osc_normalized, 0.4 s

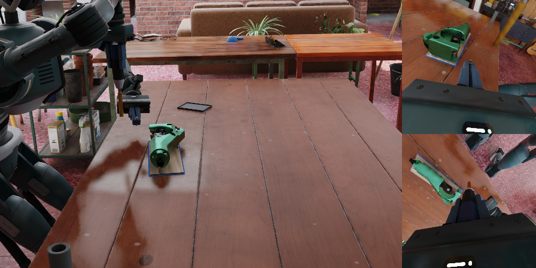R 331 -2 263, 0 0 -100, -88 47 0, 31. L 366 70 60, 22 -92 -31, -96 -25 8, 4. Base. Camera 631 -1541 591, -3 94 -34, 100 2 -2

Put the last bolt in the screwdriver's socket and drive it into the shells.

[0.001, -0.001, 0.002, 0.000, 0.000, 0.000, 1.00, -0.124, -0.223, 0.012, -0.162, -0.094, -0.396, 1.00, 0.000, 0.000, 0.000]
